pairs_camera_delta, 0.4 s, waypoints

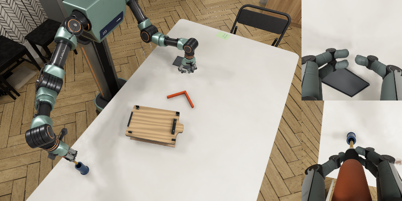R -369 250 888, 6 54 84, 98 13 -16, 18, tips 0 -20 145, 12 15 146, -12 16 146. L 250 -196 1376, 5 55 83, -98 18 -6, 11, tips 0 15 130, 12 -13 131, -12 -13 131. Base. Camera 1088, -5 -56 -83

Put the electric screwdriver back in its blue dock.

R: position x=+0 y=+5 z=+6 grip=-15 thumb thumb_x=+0 thumb_y=+32 thumb_z=-17 index index_x=+0 index_y=-24 index_z=-11 middle middle_x=+0 middle_y=-26 middle_z=-13 | L: position x=+0 y=+0 z=+0 rotation rx=+0.0 ry=+0.0 rz=+0.1 grip=-1 thumb thumb_x=+0 thumb_y=-1 thumb_z=+0 index index_x=+0 index_y=+0 index_z=+0 middle middle_x=+0 middle_y=+1 middle_z=+0 | base forward=+0 left=+0 turn_left=+0.0
